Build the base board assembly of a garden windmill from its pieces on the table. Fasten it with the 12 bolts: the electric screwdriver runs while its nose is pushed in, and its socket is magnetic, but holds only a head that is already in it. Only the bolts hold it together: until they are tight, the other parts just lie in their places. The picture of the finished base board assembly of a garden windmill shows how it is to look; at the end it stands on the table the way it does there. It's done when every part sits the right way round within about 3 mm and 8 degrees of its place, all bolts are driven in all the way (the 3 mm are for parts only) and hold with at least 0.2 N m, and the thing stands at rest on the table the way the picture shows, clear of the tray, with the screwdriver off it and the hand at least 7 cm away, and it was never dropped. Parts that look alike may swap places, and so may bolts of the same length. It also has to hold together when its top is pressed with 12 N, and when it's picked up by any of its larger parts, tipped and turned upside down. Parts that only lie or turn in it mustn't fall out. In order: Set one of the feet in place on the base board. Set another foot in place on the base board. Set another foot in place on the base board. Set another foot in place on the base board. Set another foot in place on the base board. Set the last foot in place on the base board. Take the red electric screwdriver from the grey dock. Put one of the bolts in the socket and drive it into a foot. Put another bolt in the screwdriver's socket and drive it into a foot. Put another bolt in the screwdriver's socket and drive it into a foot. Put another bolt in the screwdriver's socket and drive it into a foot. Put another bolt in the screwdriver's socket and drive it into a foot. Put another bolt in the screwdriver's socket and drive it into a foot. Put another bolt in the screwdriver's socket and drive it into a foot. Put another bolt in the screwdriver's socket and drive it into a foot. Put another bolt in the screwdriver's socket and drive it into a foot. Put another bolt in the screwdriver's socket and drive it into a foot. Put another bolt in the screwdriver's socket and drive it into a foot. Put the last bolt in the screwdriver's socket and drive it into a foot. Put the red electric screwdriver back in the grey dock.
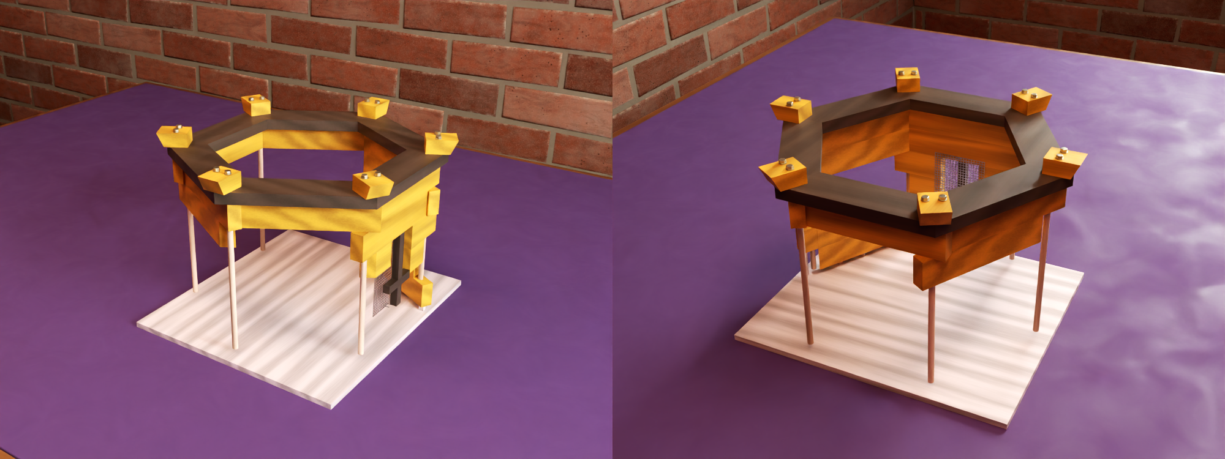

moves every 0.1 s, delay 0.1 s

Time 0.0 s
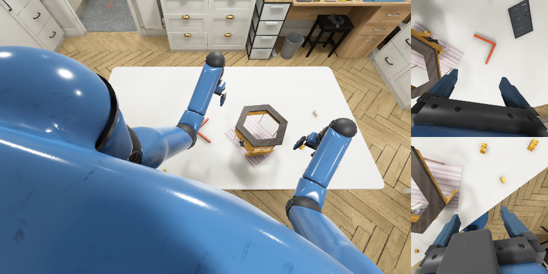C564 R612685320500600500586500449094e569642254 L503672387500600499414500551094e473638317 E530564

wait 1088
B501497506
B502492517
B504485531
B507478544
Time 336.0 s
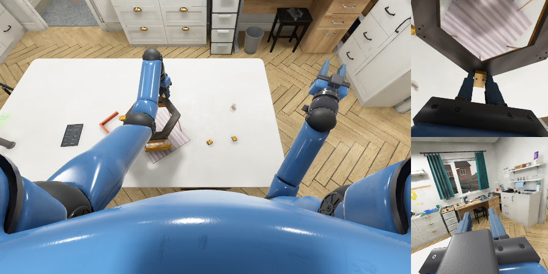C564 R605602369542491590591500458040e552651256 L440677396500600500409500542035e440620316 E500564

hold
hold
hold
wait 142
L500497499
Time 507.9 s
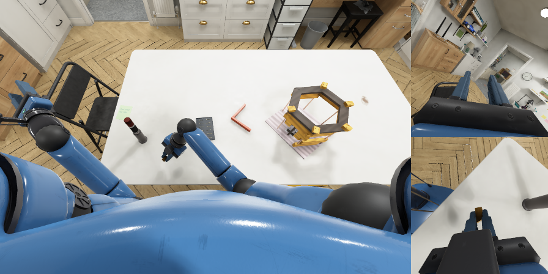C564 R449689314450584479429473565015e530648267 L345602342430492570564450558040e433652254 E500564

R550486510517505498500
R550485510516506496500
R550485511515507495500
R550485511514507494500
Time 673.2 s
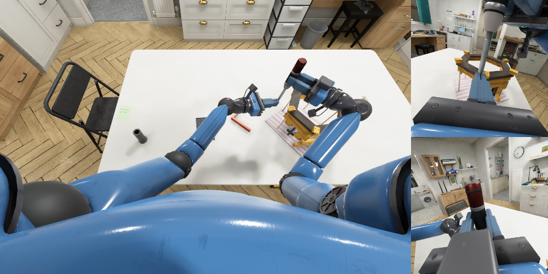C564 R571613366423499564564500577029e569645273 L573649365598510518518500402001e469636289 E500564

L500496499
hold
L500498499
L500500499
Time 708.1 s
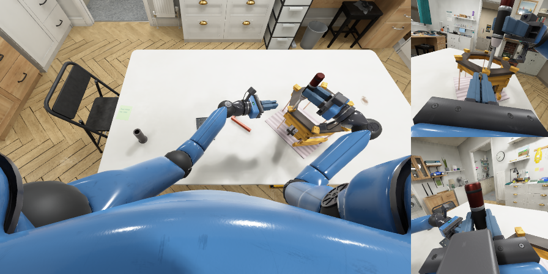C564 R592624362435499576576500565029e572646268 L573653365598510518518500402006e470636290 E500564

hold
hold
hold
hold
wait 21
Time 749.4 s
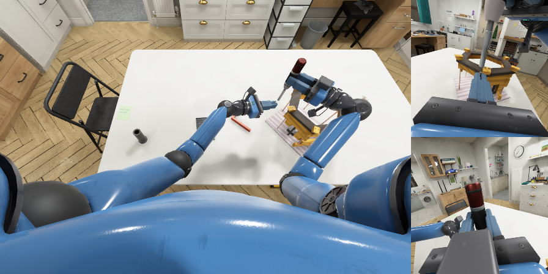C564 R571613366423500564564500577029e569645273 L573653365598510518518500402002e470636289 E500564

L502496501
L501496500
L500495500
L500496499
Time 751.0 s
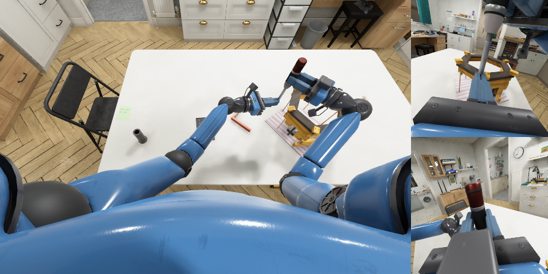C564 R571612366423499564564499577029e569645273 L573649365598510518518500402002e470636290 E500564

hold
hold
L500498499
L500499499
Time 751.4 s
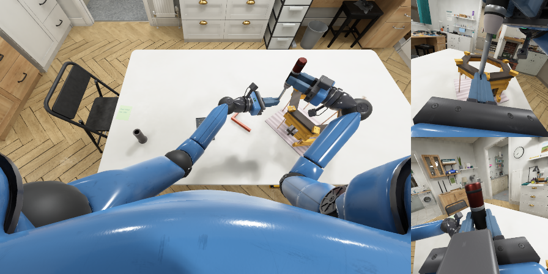C564 R571612366423499564564500577029e570645273 L573648365598510518518500402002e470636290 E500564

L500500499
L500500500
L499500500
hold
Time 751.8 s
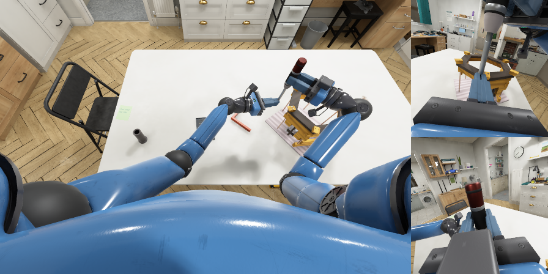C564 R571613366423499564564500577029e569645273 L573649365598510518518500402002e470636290 E500564

hold
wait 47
L500499500500500500515
L500499500500500500508
hold
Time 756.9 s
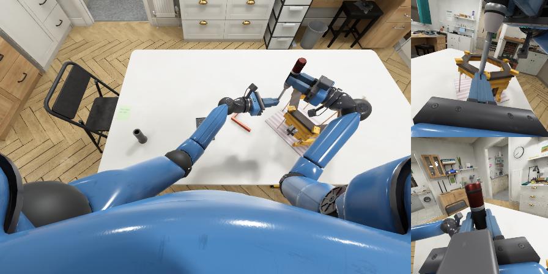C564 R571613366423499564564500577029e569645273 L573649365598510518518500402002e470636290 E500564

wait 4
L500499499
hold
hold
hold
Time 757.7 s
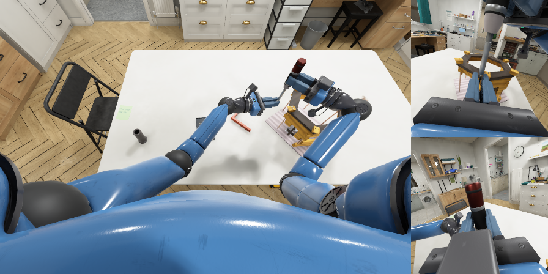C564 R571613366423500564564500577029e569645273 L573649365598510518518500402009e470636290 E500564

L499499499
L497498499
R503499497 L493498498
R507499494500501500500 L489498498
R515498488500504500500 L483501498500501502500
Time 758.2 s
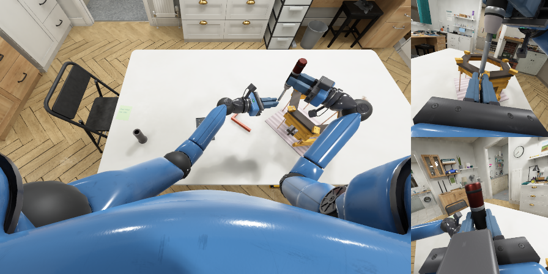C564 R572613366423500564564500577029e569645273 L572649365598510518518500402010e469636289 E500564

R523497481501506500500 L478506498501502505500
R530497475501508500500 L472513500501504511500
R535497472500509501500 L466521502501506517500
R539497470500510501500 L459527503501507522500
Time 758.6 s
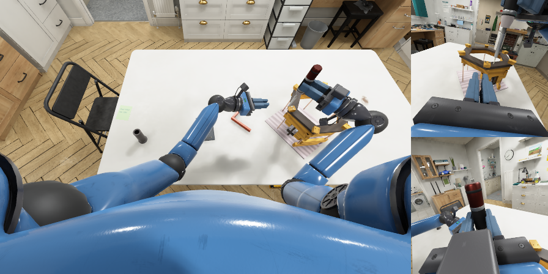C564 R583613357430500572572500570029e570647268 L561653365597522514514503401009e464639287 E500564

R540497470500510500500 L454531504500506526500
R538497471500510500500 L451533505499505529500
R536498472501510500500 L451532506497503530500
R530501476501508500500 L450532506496501531500
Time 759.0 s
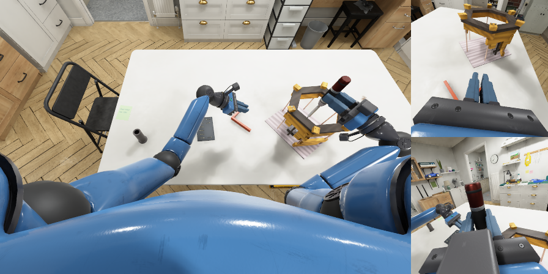C564 R601612344442500582582500558029e572647262 L540666367582558506503506400009e460639290 E500564

R522503482500506500500 L449531505496499532500
R513506489500504500500 L449530505496497532500
R506508495 L449530505495494532500
R502507499 L450529505495492531500
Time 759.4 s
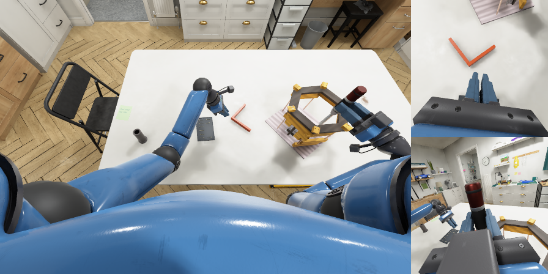C564 R609614337449500586586500551029e573648258 L518680369546588503505501400009e459637294 E500564

R500504500 L452527504496492530500
R500502500 L460525503496492526500
L471521502498493519500
L483516501499496512500
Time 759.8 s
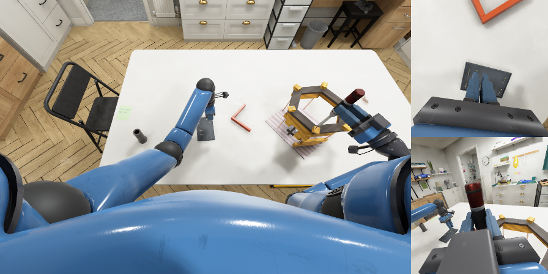C564 R610616337449500586586500551029e572648257 L500690371511599501516499401009e462634297 E500564

L492510501499499506500
L497504501
hold
hold
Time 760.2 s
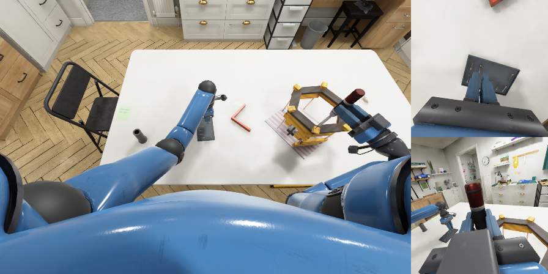C564 R610616337449500586586500551029e572648257 L495695372500600499520499402009e463632299 E500564

hold
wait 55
L500502499
R499500499 L500506499500499500500
R499501499 L500510499
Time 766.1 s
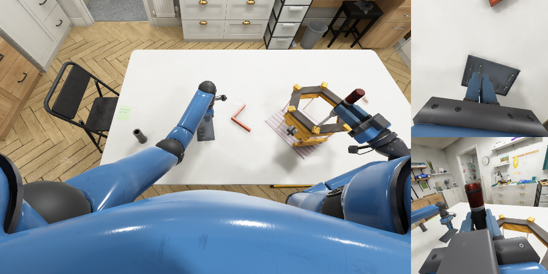C564 R610616337449500586586500551029e572648258 L495696371500600499520499402009e463632299 E500564

R500501500 L500514500
R500501500 L500516501501500500500
L500512500
R500500499 L501507499
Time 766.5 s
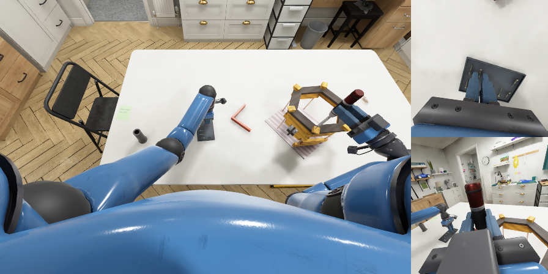C564 R610617337449500586586500551029e572648257 L495703372500600500520500402009e463632299 E500564

R500500499 L500505500
R500501499 L500503500
L500502500
R500500500 L500503500
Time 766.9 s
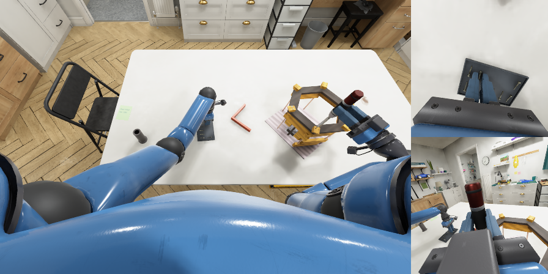C564 R610618337449500586586500551029e572648257 L496705372500600500520500402009e463631300 E500564

R500500500 L500503501
R499500500 L499502500
hold
L499501500
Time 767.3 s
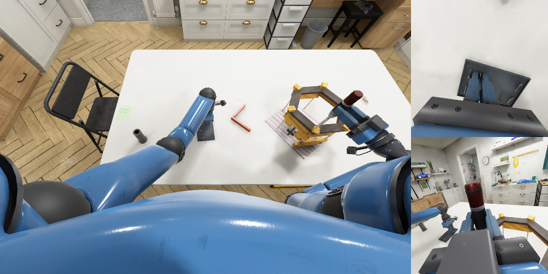C564 R610618337449500586586500551029e572648257 L496706372500600500520500402009e464631300 E500564

R500499499 L500501500
hold
hold
hold
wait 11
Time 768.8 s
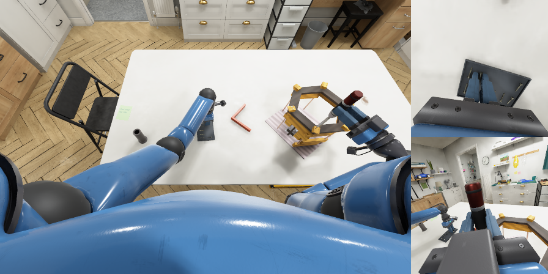C564 R610618337449500586586500551029e572648257 L496706372500600500520500402009e464631300 E500564

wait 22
L500500500500500500503
R499501500 L500500500500500500503
R499503500 L500500499500500500503
R500503500 L500500499500500500495
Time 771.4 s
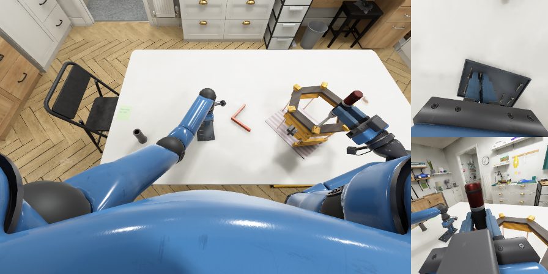C564 R610618337449500586586500551029e571648257 L496706372500600500520500402012e464631300 E500564

R500503499
R500503499
R500502500
R500501500 L499500500
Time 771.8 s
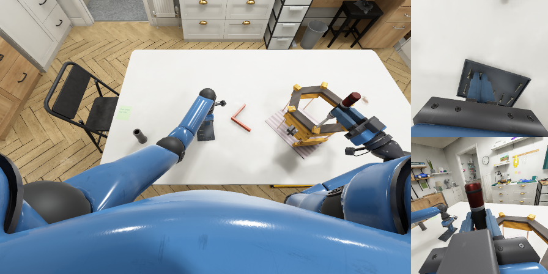C564 R610620337449500586586500551029e571648257 L496706372500600500520500402004e464631300 E500564

hold
R500501499
hold
R500500500 L500500500
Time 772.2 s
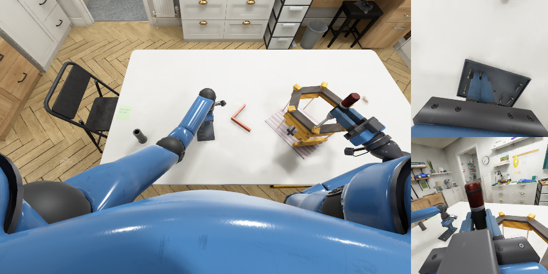C564 R610621337449499586586500551029e571648257 L496706372500600500520500402004e463631300 E500564

R500501500
L501500500
R500502500 L502500500
hold
hold
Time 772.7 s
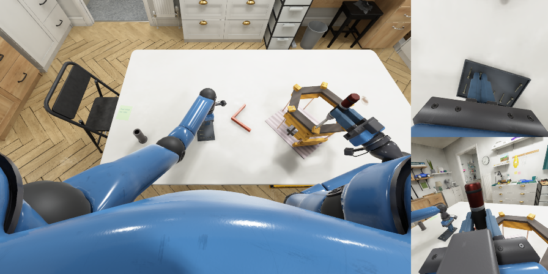C564 R610621337449499586586500551029e571648257 L496706372500600500520500402004e464631300 E500564

L500500500500500500495
hold
hold
hold
hold
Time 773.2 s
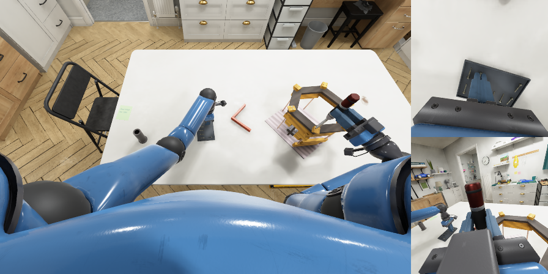C564 R610621337449499586586500551029e571648257 L496706372500600500520500402002e464631300 E500564

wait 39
R500501501
R499500501
R499499501
R500499500
R500498499
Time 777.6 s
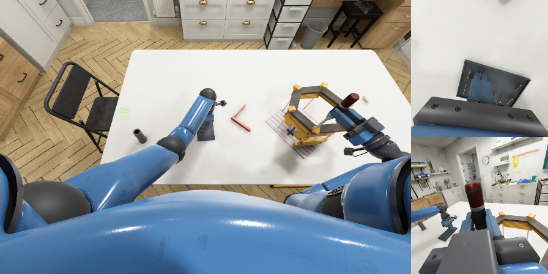C564 R610621337449500586586500551029e571648257 L496706372500600500520500402002e464631300 E500564

hold
hold
R499500500
R500501500
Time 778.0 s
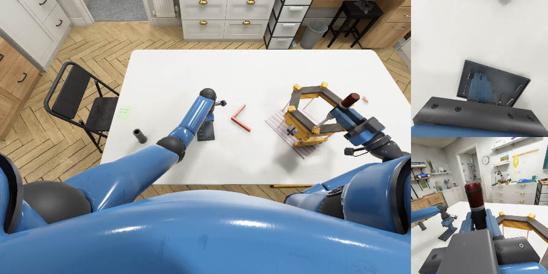C564 R610621337449500586586500551029e571648257 L496706372500600500520500402002e464631300 E500564

hold
R500501500
hold
R500502500
hold
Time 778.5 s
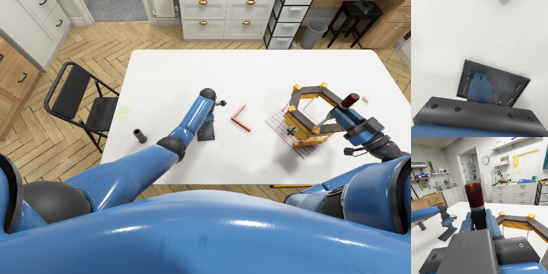C564 R610621337449499586586500551029e571648257 L496706372500600500520500402002e464631300 E500564

hold
R500501500
hold
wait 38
R500503500 L500497500
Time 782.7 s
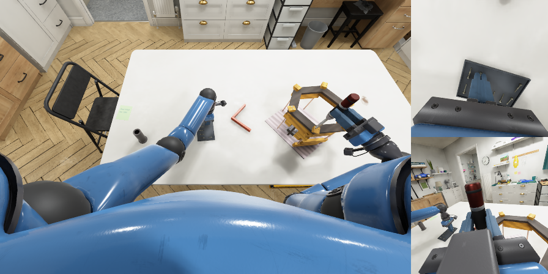C564 R610621337449499586586500551029e571649257 L496706372500600500520500402002e464631300 E500564

R500504500 L501492500
R500505500 L505486500500500498500
R500505500 L510480499500500495500
R501505500 L520477498502500490500
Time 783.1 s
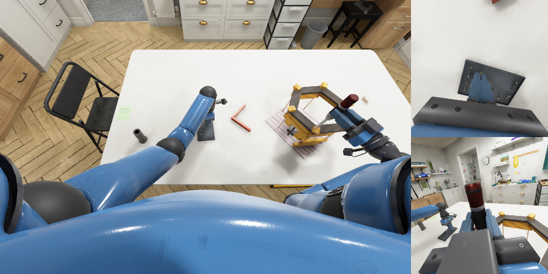C564 R610622337449499586586500551029e571649257 L498702372502600500520500402002e464632300 E500564

L531475497503500484500
L541476496504501478500
L548476497505501474500
L552476497505500472500
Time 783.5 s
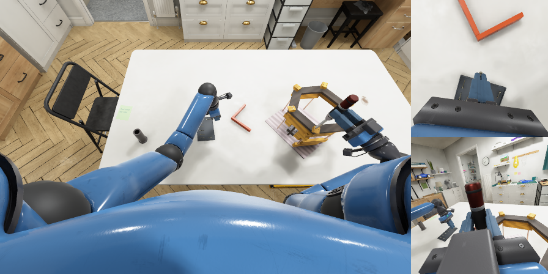C564 R610622337449499586586500551029e571649257 L512691370528596506520500402002e462635295 E500564

L553475497505500472500
R501504501 L553473496505500472500
L552472495505500471500
L553471496506500471500
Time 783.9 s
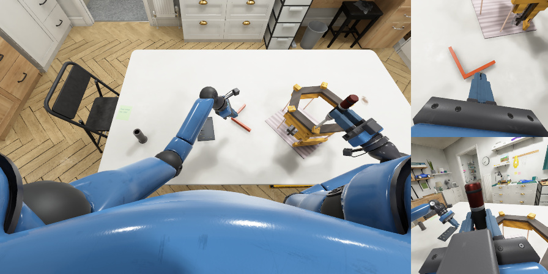C564 R610622337449499586586500551029e571649257 L535679368565575512519499402002e461638290 E500564

L552472497506500472500
L551472497506501472500
L549470496506501472500
R501504501 L544471496505500475500
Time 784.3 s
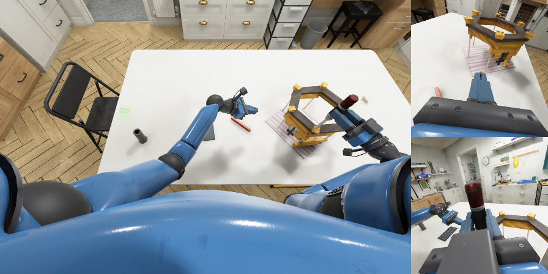C564 R610622337449499586586500551029e571649257 L558667367590541516518500402002e464639288 E500564

L537474497504499478500
R500504500 L526478498503499484500
L516483500501500490500
L508488501501500495500
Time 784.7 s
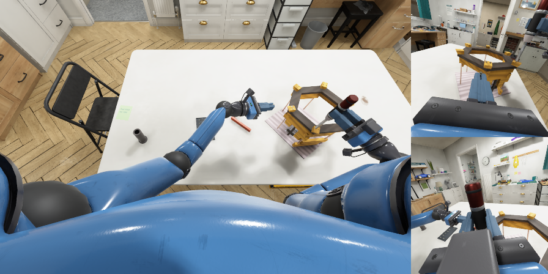C564 R610623337449499586586500551029e570649257 L572656365597513518518500402002e469636289 E500564

L503493500501500498500
R501504501
hold
R501504501
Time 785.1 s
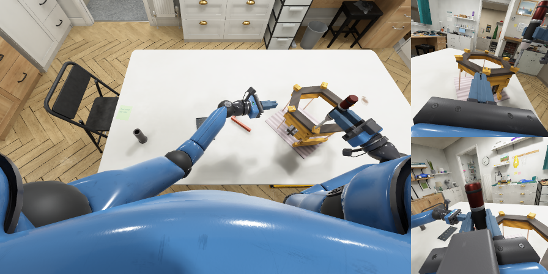C564 R610623337449499586586500551029e571649257 L573653365598509518518501402002e470636290 E500564

R500505501 L501500501
hold
R500504500
R501504500
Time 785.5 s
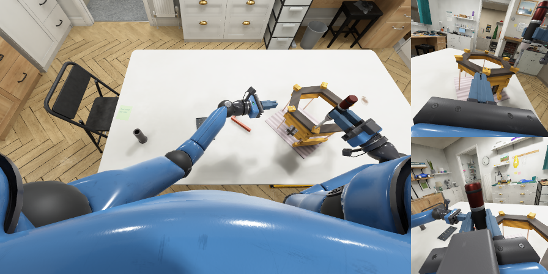C564 R610623337449499586586500551029e570649257 L573653365598510518518501402002e470636290 E500564

hold
R501504501
hold
hold
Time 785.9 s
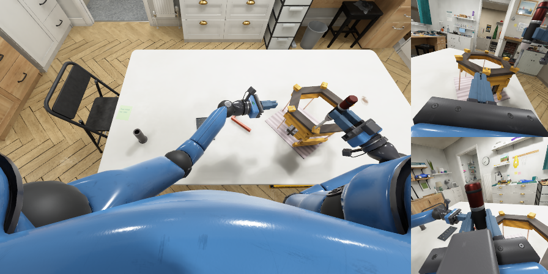C564 R610623337449499586586500551029e570649257 L573653365598510518518500402002e470636290 E500564

R501505501
hold
hold
hold
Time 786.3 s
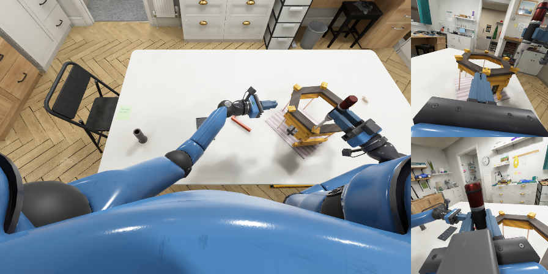C564 R610623337449498586586500551029e571649257 L573653365598510518518501402002e470636290 E500564

hold
R500505501
hold
hold
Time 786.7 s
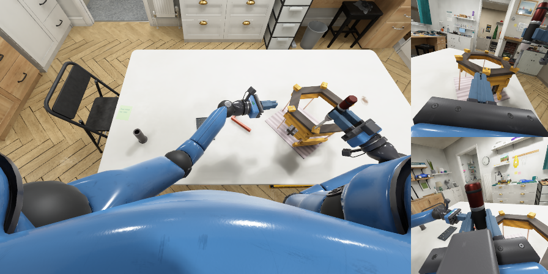C564 R610624337449499586586500551029e570649257 L573653365598510518518501402002e470636290 E500564

hold
R501505501
hold
hold
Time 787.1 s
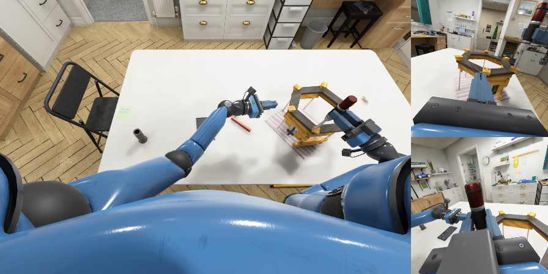C564 R610624337449499586586500551029e570649257 L573653365598510518518501402002e470636290 E500564

R500505501
hold
hold
hold
